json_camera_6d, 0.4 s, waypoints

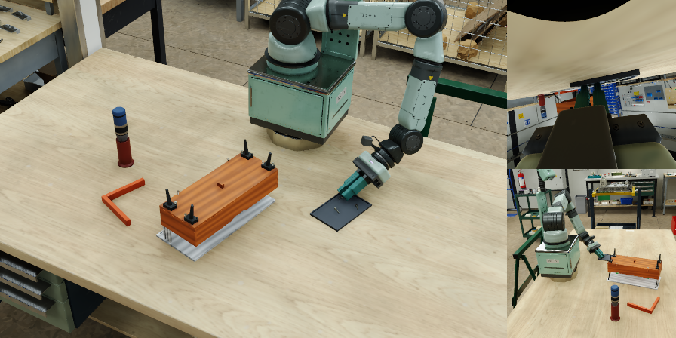R 252 65 1926, -75 66 0, 47 54 -70, 11. Camera 1239, 0 -80 -61
{"arm": {"position": [0.252, 0.065, 1.926], "rotation": [0.466, 0.522, 0.714, 0.473, 0.535, -0.700], "gripper": 0.011}}

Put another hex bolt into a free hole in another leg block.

{"arm": {"position": [0.251, 0.064, 1.925], "rotation": [0.466, 0.522, 0.715, 0.473, 0.535, -0.699], "gripper": 0.000}}
